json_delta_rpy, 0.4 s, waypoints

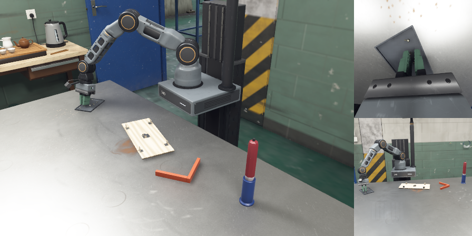R 515 -307 783, 25 10 -96, 36 -93 0, 11. Base. Camera 964 1217 1477, -50 -73 -47, -82 57 -2

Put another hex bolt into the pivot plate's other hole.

{"arm": {"position": {"x": -1.0, "y": 0.7, "z": -2.9}, "rotation": {"roll": 0.0, "pitch": -0.1, "yaw": 0.0}}, "base": {"forward": 0.1, "left": 0.0, "turn_left": 0.1}}
